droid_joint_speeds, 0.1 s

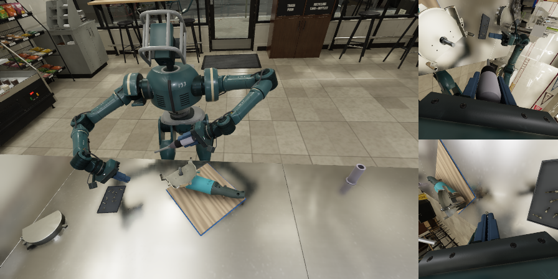R joints 66 52 -65 84 -69 82 15, 493 -210 878, -10 61 -79, 17 -77 -61, 2. L joints -58 129 53 107 -5 47 6, 423 74 1032, -11 -89 -44, 3 -45 89, 38. Torso joints 329. Base. Camera 1075 204 1618, -75 -2 -67, 2 100 -6

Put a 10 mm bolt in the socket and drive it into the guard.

[-0.31, 0.11, 0.22, 0.46, 0.10, -0.31, -1.18, 0.97, 0.00, 0.00, 0.00, -0.01, 0.00, 0.01, -0.01, 1.00, 0.000, 0.000, 0.000, 0.00]
